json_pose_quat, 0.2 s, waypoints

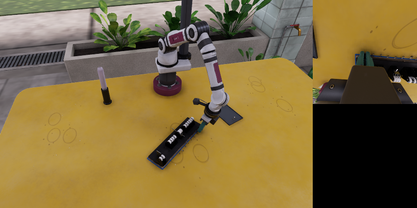R 370 86 14, -19 -16 -97, 65 -76 0, 6. Camera 1053 -237 860, -73 11 -68, 18 98 -2
{"arm": {"position": [0.370, 0.086, 0.014], "rotation": [0.042, 0.931, 0.342, -0.120], "gripper": 0.006}}

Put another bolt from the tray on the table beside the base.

{"arm": {"position": [0.371, 0.085, 0.013], "rotation": [0.043, 0.931, 0.342, -0.121], "gripper": 0.011}}
